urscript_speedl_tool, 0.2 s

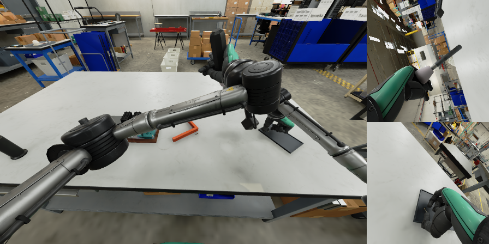R 394 424 383, -2 100 -1, 97 3 26, 5, tips 17 32 106, 18 62 108, 6 43 74, -10 40 66, -21 39 60. L 64 146 381, -67 29 68, -66 18 -73, 0, tips 15 -62 116, 21 -47 118, 3 -28 113, -9 -36 73, -23 -36 70. Base. Head 2 29. Camera 431, 0 69 73, 100 1 0

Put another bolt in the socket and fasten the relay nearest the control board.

speedl(in_tool([0.005, 0.001, 0.028, 0.00, -0.01, -0.03]), a=5) # right
rq_move(241) # right
set_thumb([0.000, 0.000, 0.000]) # right
set_index([0.000, 0.000, 0.000]) # right
set_middle([0.000, 0.000, 0.000]) # right
set_ring([0.000, 0.000, 0.000]) # right
set_little([0.000, 0.000, 0.000]) # right
speedl(in_tool([0.000, 0.000, 0.000, 0.00, 0.00, 0.00]), a=5) # left
rq_move(254) # left
set_thumb([0.000, 0.000, 0.000]) # left
set_index([0.000, 0.000, 0.000]) # left
set_middle([0.000, 0.000, 0.000]) # left
set_ring([0.000, 0.000, 0.000]) # left
set_little([0.000, 0.000, 0.000]) # left
set_base([0.000, 0.000, 0.00])
set_head([0.00, 0.00])
